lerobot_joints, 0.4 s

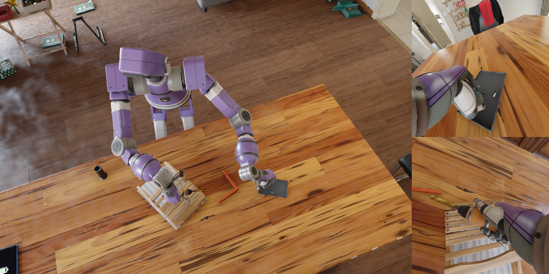R joints 88 6 -57 66 53 -96 46, 535 34 870, -56 8 -82, 83 8 -55, 0, tips 66 96 78, 21 32 75, 5 28 62, -11 27 53. L joints 64 42 -34 65 14 -97 125, 522 504 780, 18 9 -98, 45 -89 0, 0, tips 18 -41 105, 19 -54 107, 7 -45 63, -10 -43 55. Torso joints 420. Base. Camera 1203 229 2397, -54 -2 -84, 8 99 -7
{"right_j1.pos": 88.0, "right_j2.pos": 5.8, "right_j3.pos": -56.8, "right_j4.pos": 66.3, "right_j5.pos": 53.1, "right_j6.pos": -95.6, "right_j7.pos": 46.5, "right_grip.pos": 0, "right_thumb_x.pos": 66.0, "right_thumb_y.pos": 95.7, "right_thumb_z.pos": 78.3, "right_index_x.pos": 21.4, "right_index_y.pos": 31.6, "right_index_z.pos": 74.9, "right_middle_x.pos": 5.1, "right_middle_y.pos": 28.3, "right_middle_z.pos": 61.8, "right_ring_x.pos": -11.2, "right_ring_y.pos": 27.3, "right_ring_z.pos": 52.8, "left_j1.pos": 64.1, "left_j2.pos": 42.0, "left_j3.pos": -33.6, "left_j4.pos": 64.9, "left_j5.pos": 14.2, "left_j6.pos": -97.4, "left_j7.pos": 124.6, "left_grip.pos": 0, "left_thumb_x.pos": 17.8, "left_thumb_y.pos": -40.5, "left_thumb_z.pos": 105.3, "left_index_x.pos": 19.0, "left_index_y.pos": -53.7, "left_index_z.pos": 106.9, "left_middle_x.pos": 6.7, "left_middle_y.pos": -45.1, "left_middle_z.pos": 62.5, "left_ring_x.pos": -9.9, "left_ring_y.pos": -42.9, "left_ring_z.pos": 55.4, "t1.pos": 420.0, "forward.pos": 0.0, "left.pos": 0.0, "turn_left.pos": 0.0}

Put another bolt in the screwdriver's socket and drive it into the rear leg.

{"right_j1.pos": 88.0, "right_j2.pos": 5.9, "right_j3.pos": -56.8, "right_j4.pos": 66.5, "right_j5.pos": 53.1, "right_j6.pos": -95.5, "right_j7.pos": 46.6, "right_grip.pos": 0, "right_thumb_x.pos": 64.4, "right_thumb_y.pos": 95.5, "right_thumb_z.pos": 79.9, "right_index_x.pos": 20.9, "right_index_y.pos": 31.5, "right_index_z.pos": 69.4, "right_middle_x.pos": 5.7, "right_middle_y.pos": 30.2, "right_middle_z.pos": 59.1, "right_ring_x.pos": -11.5, "right_ring_y.pos": 29.7, "right_ring_z.pos": 50.2, "left_j1.pos": 64.0, "left_j2.pos": 42.0, "left_j3.pos": -33.6, "left_j4.pos": 65.0, "left_j5.pos": 14.2, "left_j6.pos": -97.4, "left_j7.pos": 124.6, "left_grip.pos": 0, "left_thumb_x.pos": 17.9, "left_thumb_y.pos": -44.4, "left_thumb_z.pos": 103.3, "left_index_x.pos": 20.0, "left_index_y.pos": -49.8, "left_index_z.pos": 104.9, "left_middle_x.pos": 6.7, "left_middle_y.pos": -45.1, "left_middle_z.pos": 62.4, "left_ring_x.pos": -9.9, "left_ring_y.pos": -42.9, "left_ring_z.pos": 55.3, "t1.pos": 420.0, "forward.pos": 0.0, "left.pos": 0.0, "turn_left.pos": 0.0}
